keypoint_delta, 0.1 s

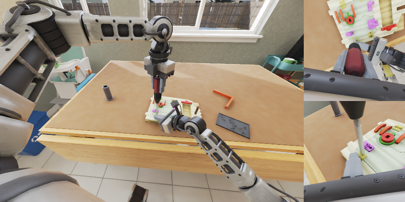R 25 419 340, -65 48 60, 68 -1 74, 0. L 26 251 365, 1 100 1, 71 0 -70, 34. Base. Head 20 42. Camera 458, 0 67 74, 100 0 0

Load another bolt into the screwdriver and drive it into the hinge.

R500502500501502499501502499 L500499500475501524523501476 B500500500
